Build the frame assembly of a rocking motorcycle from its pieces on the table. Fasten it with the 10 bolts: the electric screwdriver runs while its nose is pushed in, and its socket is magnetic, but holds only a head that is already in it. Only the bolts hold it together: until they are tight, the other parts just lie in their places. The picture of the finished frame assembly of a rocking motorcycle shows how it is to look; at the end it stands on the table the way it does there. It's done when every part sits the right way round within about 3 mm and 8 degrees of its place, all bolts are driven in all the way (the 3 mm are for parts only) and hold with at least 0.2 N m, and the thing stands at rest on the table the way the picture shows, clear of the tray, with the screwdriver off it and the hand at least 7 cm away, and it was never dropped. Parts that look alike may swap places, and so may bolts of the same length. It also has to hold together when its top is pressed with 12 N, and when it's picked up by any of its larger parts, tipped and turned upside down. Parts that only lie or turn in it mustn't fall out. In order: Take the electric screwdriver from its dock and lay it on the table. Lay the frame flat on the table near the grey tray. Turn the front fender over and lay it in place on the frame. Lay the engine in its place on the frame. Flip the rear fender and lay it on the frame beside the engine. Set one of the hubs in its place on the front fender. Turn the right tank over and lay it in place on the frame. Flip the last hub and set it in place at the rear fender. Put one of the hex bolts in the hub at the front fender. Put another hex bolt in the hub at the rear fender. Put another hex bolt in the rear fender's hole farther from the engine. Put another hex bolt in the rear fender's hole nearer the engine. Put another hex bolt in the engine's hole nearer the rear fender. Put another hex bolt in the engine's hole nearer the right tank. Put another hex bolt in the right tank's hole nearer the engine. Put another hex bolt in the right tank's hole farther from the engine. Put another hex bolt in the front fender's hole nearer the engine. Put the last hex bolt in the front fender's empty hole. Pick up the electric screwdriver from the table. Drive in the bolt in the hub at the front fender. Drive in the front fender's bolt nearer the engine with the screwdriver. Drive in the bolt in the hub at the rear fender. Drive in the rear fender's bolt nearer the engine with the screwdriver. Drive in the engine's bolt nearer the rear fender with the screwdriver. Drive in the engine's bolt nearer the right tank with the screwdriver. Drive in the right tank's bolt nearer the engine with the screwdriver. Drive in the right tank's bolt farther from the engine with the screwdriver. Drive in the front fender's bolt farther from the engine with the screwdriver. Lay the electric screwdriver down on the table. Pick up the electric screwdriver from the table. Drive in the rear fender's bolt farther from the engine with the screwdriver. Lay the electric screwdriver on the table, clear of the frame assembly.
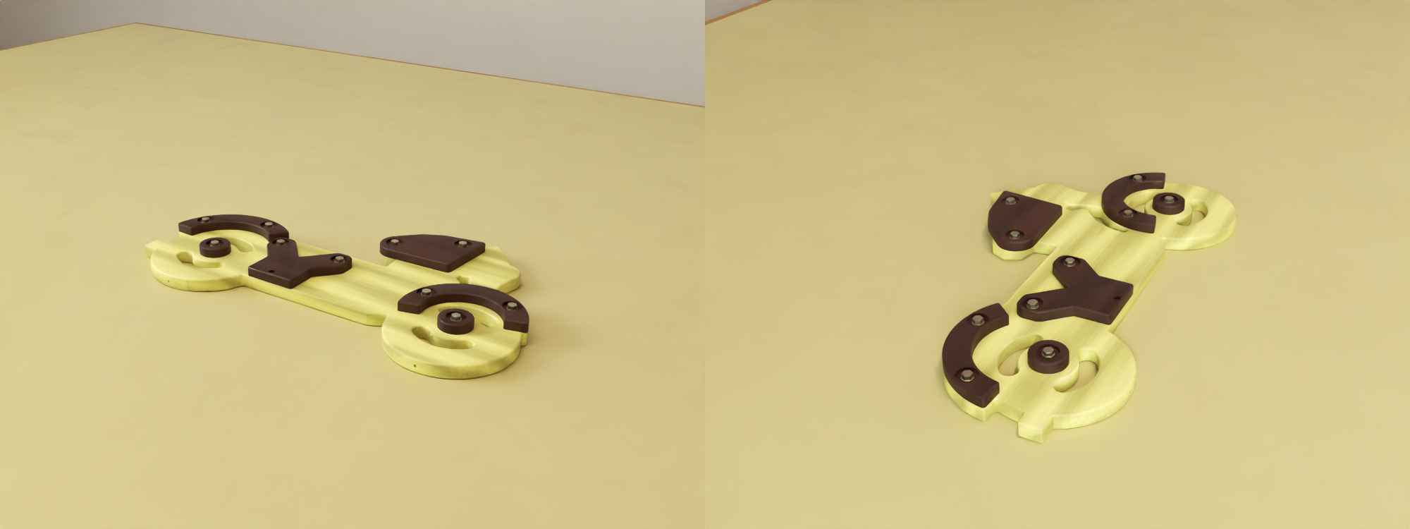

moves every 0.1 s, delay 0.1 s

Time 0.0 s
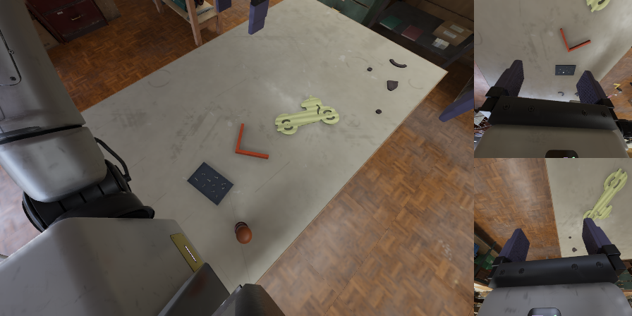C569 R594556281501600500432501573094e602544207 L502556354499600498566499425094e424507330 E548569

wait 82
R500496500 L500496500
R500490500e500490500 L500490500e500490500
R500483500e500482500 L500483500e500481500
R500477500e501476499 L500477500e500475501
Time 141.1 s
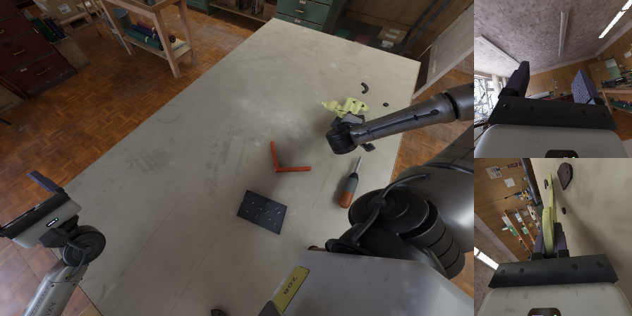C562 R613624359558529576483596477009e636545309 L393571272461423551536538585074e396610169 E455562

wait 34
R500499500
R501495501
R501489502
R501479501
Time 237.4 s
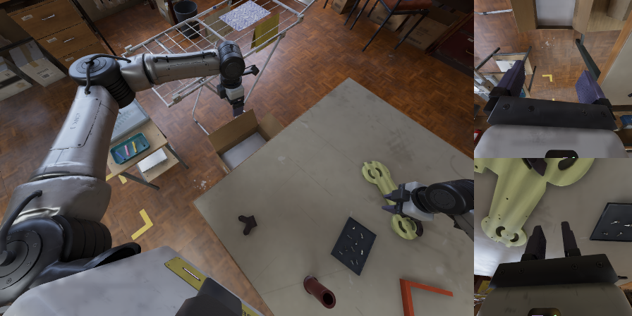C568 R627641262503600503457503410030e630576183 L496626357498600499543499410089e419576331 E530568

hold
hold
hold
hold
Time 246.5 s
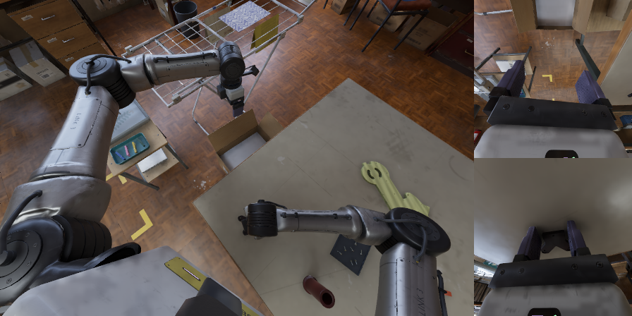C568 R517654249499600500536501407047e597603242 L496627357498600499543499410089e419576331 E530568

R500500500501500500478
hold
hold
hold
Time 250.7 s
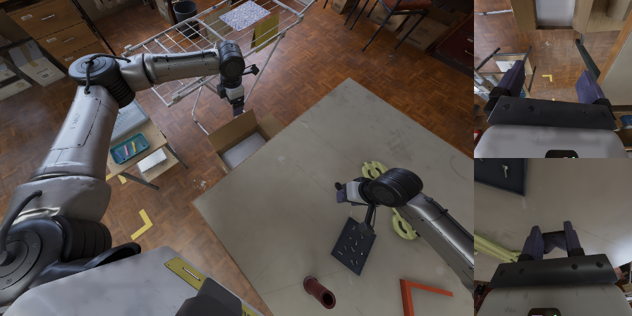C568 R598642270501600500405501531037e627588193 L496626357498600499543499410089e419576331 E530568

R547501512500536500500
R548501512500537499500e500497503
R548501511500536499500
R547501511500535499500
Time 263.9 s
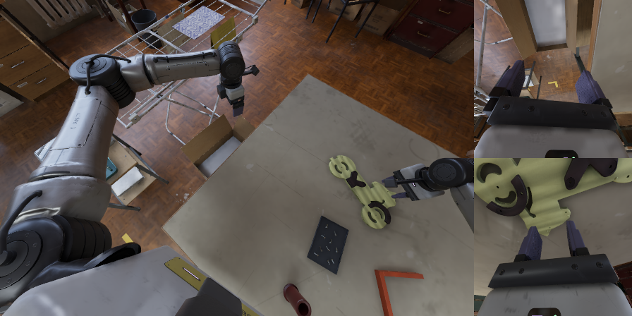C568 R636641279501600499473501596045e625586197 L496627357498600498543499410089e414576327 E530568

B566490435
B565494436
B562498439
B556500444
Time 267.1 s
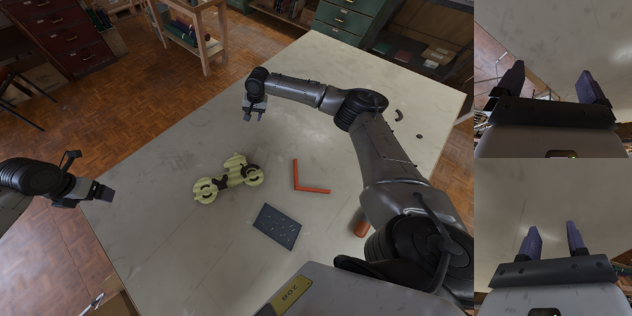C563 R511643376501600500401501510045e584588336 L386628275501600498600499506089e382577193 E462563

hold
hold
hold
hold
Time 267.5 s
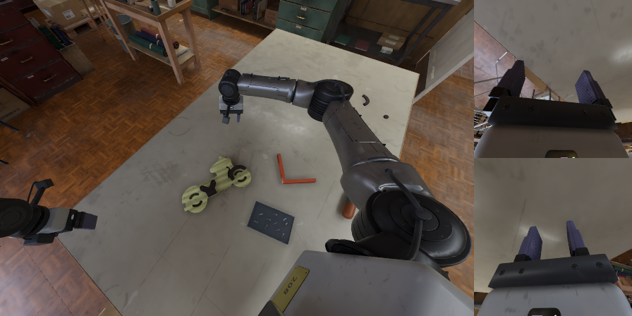C562 R494643375501600501400501499045e571588345 L382628261501600498598499518089e387578179 E455562

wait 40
R501500500
R507500501501497499500
R516500503502494499497
R529500506503489498507
R540500509503485496505
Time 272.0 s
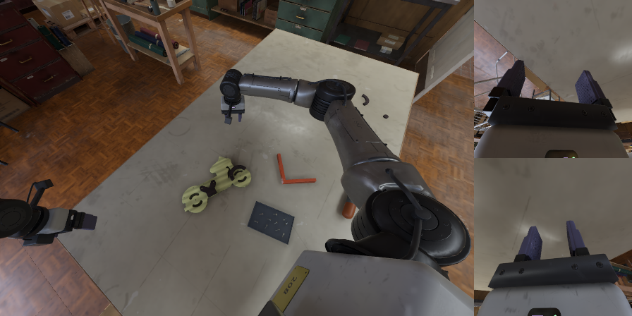C562 R498643376502600503400502492045e577587345 L382628261501600498598499518089e387578179 E455562

R546499512504482495500
R549500514504480494506
R551500514504480494500
R552500514504480493497
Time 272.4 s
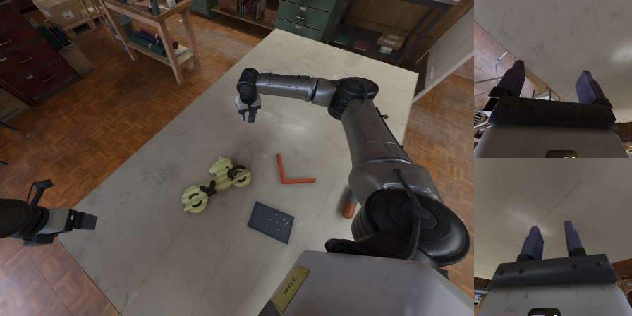C562 R515643380507599509405510469038e588585343 L382628261501600498598499518089e387578179 E455562

R551500513504480493500
R550500512503481493500
R550499512502481492500
R551499512502481491496
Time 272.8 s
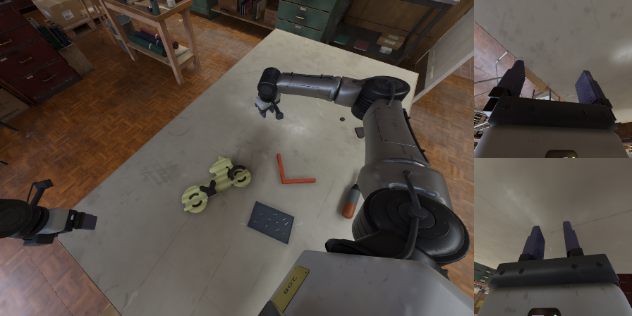C562 R537643386513598518420521444035e603581338 L382628261501600498598499518089e387578179 E455562

R551499512502481491500
R551499513502481491500
R551501512501481490500
R551502512500482489497
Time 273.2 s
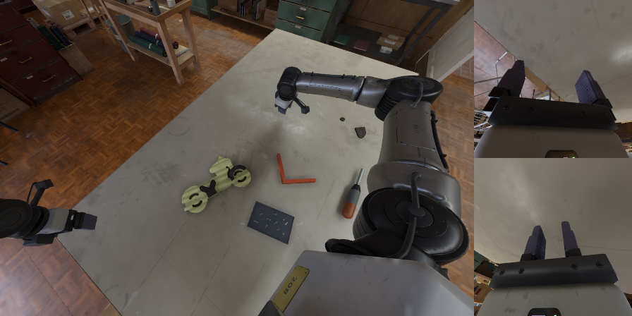C562 R560643391519595525442532425031e615576332 L382628261501600498598499518089e387578179 E455562

R551500512500482489507
R552499511501481490500
R552500511501481489500
R551502511500482489500
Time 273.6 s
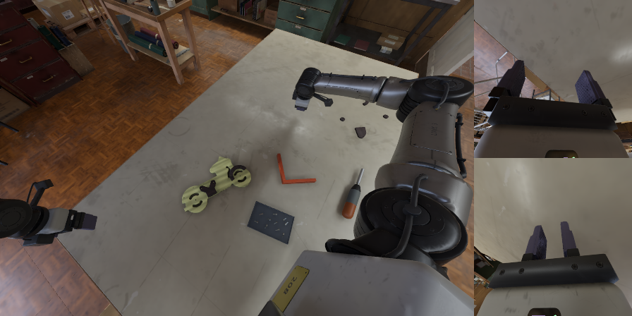C562 R582643395526591532470539413028e624572326 L382628261501600498598499518089e387578179 E455562

R549502512500482489500
R549500513500482489503
R550499513500483488500
R551498513500483488494e510496489
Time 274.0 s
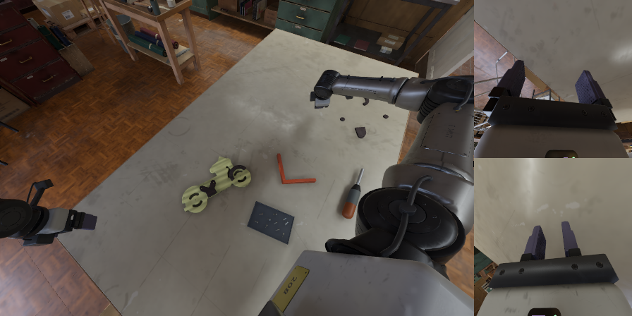C562 R604644400531586540502541409031e630568321 L382628261501600498598499518089e387578179 E455562

R551498512499483488500
R551497512499483487500
R550498512499483486504
R550500512498484486500
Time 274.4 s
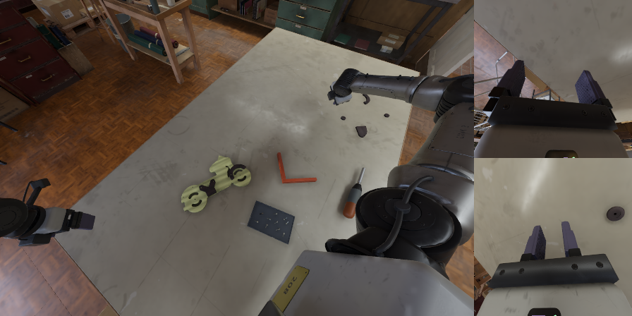C562 R627641406535581547532537413031e633564317 L382626261501600498598500518089e387577179 E455562

R550500511498485486500
R551500510498485485500
R551500510498485485500
R550501511497485485500
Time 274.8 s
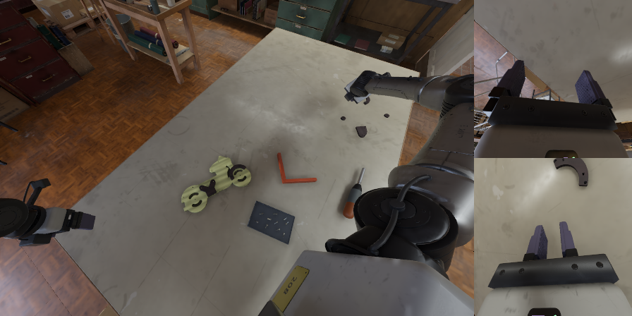C562 R649641411540575554558525422025e633564316 L382627261501600498598499518089e387577179 E455562

R549502512497486485500
R545504512497488485500
R535508509498491488500
R524513506498493492500e484521514
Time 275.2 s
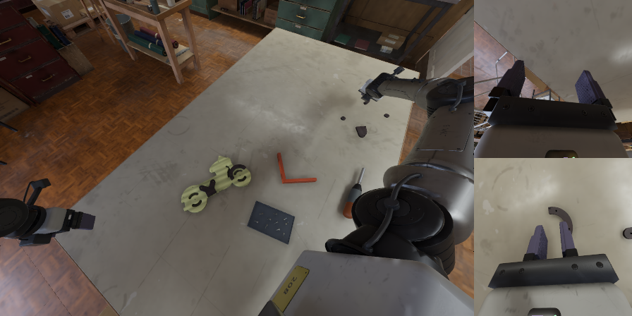C562 R672642416544567559577505437025e629571321 L382627261501600498598499518089e387577179 E455562

R512515503499496496500
R503513501
R500510500
hold
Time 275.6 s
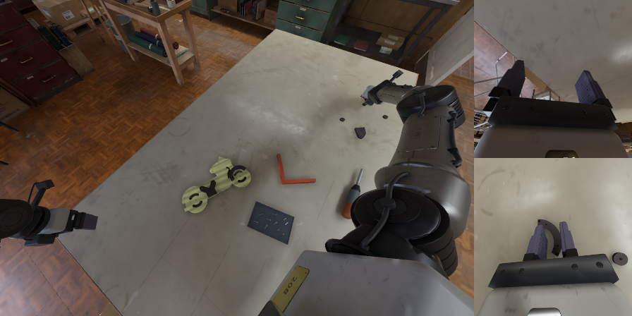C562 R677649417545565561581500441025e625578324 L382629261501600498598499518089e387578179 E455562

hold
hold
hold
hold
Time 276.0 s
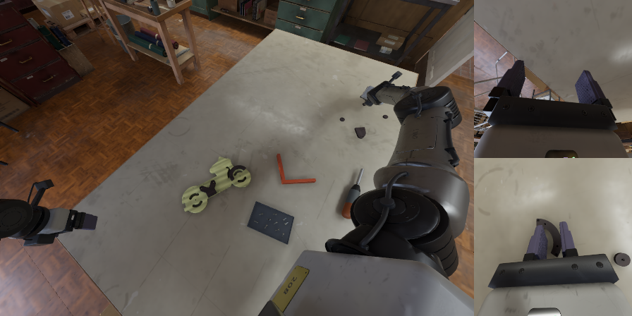C562 R677649417545565561581500441025e624579324 L382629261501600498598499518089e387578179 E455562

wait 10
R500501500
R501504499500501499500
R501506498
R500507499
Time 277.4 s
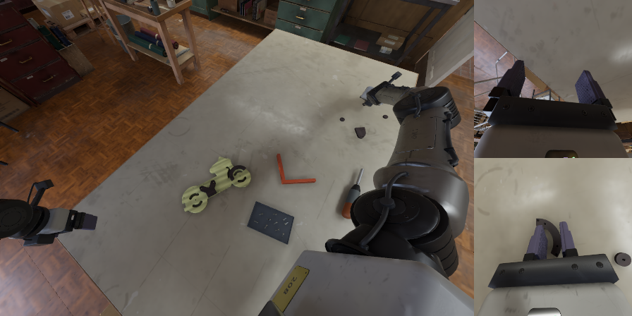C562 R678650417546565561580500440025e624580325 L382629261501600498598499518089e387578179 E455562

R500506500
hold
hold
hold
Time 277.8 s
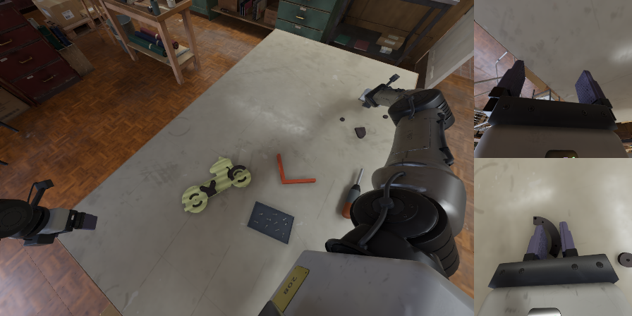C562 R678652417546565561580499440025e623582325 L382629261501600498598499518089e387578179 E455562

R500500500500500500481
R500500500
hold
hold
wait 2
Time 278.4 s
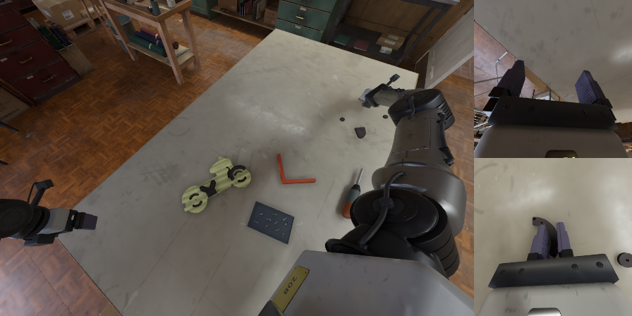C562 R678652417546565561580499440016e623581325 L382629261501600498598499518089e387578179 E455562

hold
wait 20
R500495500
R500489500
R496479497500500501500
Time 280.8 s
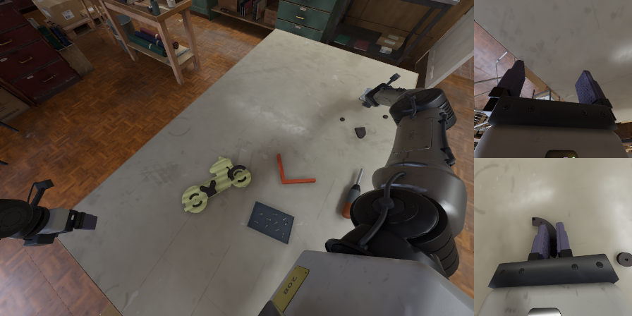C562 R678650417546565560580499440015e624579325 L382628261501600498598499518089e387578179 E455562

R487471493499500503500
R474473486498501506500
R461483479497502509500
R453491476497502511500
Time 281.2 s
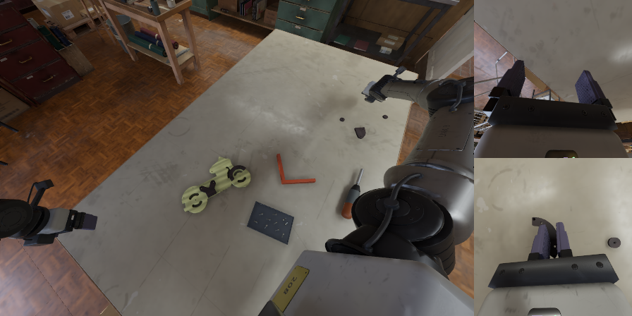C562 R667640412542570558579504439015e633564316 L382629261501600498598499518089e387578179 E455562

R450495474496502511500
R451495473496502511500
R452495471496502511500e511484482
R453495471495503510500
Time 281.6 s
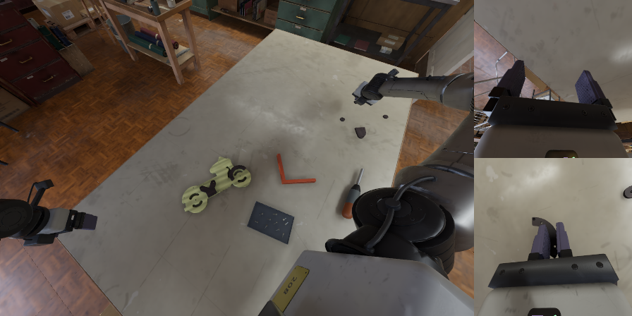C562 R647637400532578554576513436015e638554308 L382628261501600498598499518089e387578179 E455562

R452496471495503510500
R452495472495503511500
R453495473495503511500e506494490
R453493473494503510500
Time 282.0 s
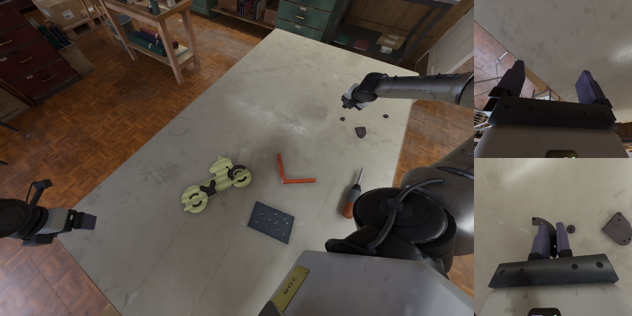C562 R629635390524585548571518432015e640550304 L382628261501600498598499518089e387578179 E455562

R451493473494503510500
R450493472494503510500
R451493473494504510500
R452493473494504510500e501504500
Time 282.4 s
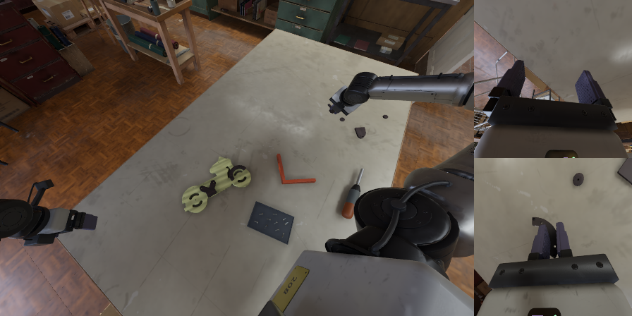C562 R609632378514591540565523427015e642549302 L382629261501600498598499518089e387578179 E455562

R452494472494503509500
R452495472494503509500
R452495473493504509500
R451494473493504509500
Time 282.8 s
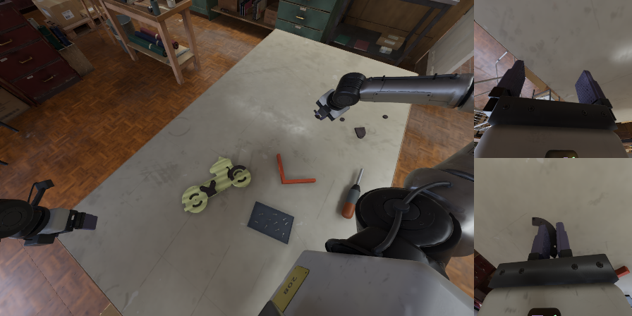C562 R589629366503595532558524422015e642550302 L382629261501600498598499518089e387578179 E455562

R451494473493504509500
R451494473493504509500e493515514
R452494473493504508500
R452493473493503508500
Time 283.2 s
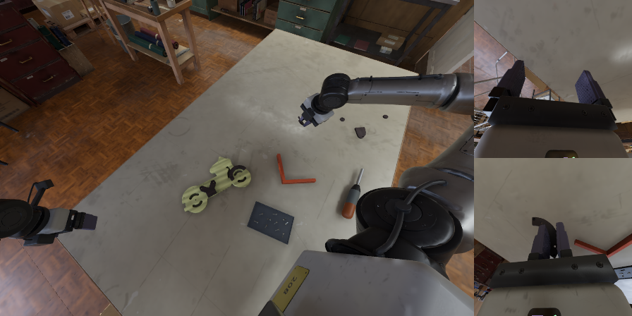C562 R565626353492597522549523416015e638556309 L382628261501600498598499518089e387578179 E455562

R453493474493503508500
R452494473492504509500
R451495472492504509500
R451494471493504508500 L502500501500500498500
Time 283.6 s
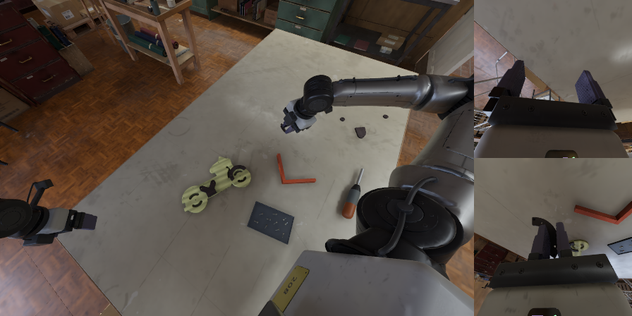C562 R547623343482598513542520411015e633561316 L382628261501600498598499518089e387578179 E455562

R451493470493504508500 L504499502501500496504
R453493472493504508500 L509497505502501492500
R453494473492503507500 L515496507502501487500
R453494474492503507500e463520525 L521494511503501482500
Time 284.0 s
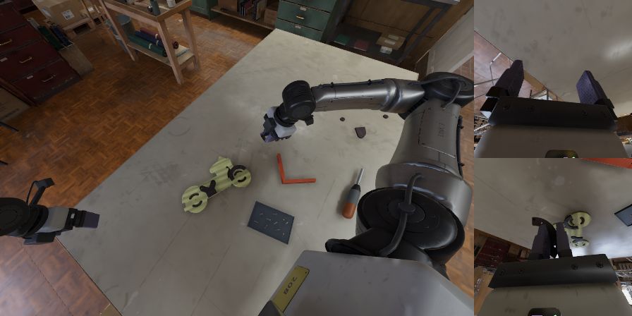C562 R526620330472596505535515407015e622571327 L385627262510600500598491517093e387578180 E455562

R452493474492504507500 L526491514505502478500
R453492473492504507500 L529489515505502476500
R453493472491503507500 L530489515506502474500
R453493473491503507500 L529490515506502474500e504512509
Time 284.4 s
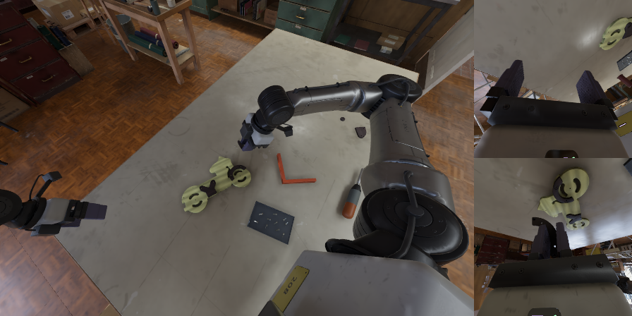C562 R506617319463593495529506404015e605579337 L397623268541591505590459513093e388582183 E455562

R453492473492503507500 L529489515506502474500
R453492473492504507500 L528488516506502475500
R454492473491504506500 L528488516506502474500
R454491472491503506500 L527487515506501474500
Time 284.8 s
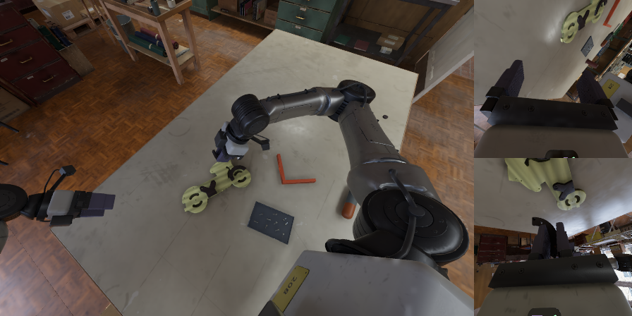C562 R483613306453587484523495403015e579589344 L411619276576565511564424505093e391591189 E455562

R453490472491503506500 L527487515507501474500
R452490471491503506500 L527487514507501474500
R453491472491503506500 L527487514507501475500
R456493474491502506500 L527488514506500476500e511522511
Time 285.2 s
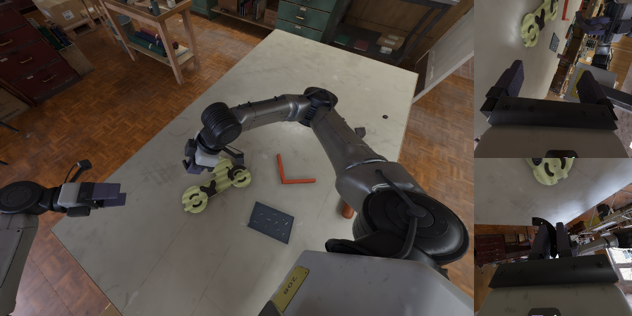C562 R463609293445580475519484403015e557595344 L422613282594531514532405495093e395601194 E455562

R459494477491502505500 L527489513506500478500
R468496482493502504500 L524490511505500482500e515528510
R479497488496502503500 L522492509504500486500e517529509
R491499494498501502500 L521496506502500491500e516525506
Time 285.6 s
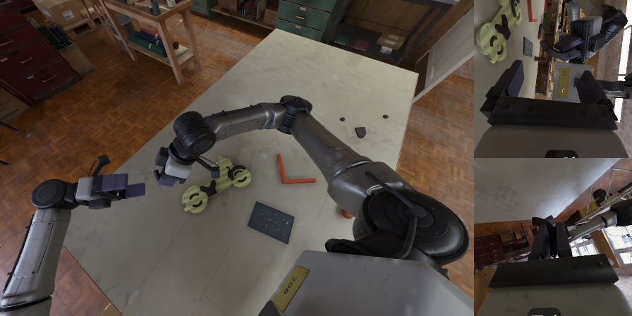C562 R449607286440574469518475405015e545598341 L432609286599505515507401489093e400608197 E455562

R497499498 L520498503
L516500502500500499500
L510500502
L505500501
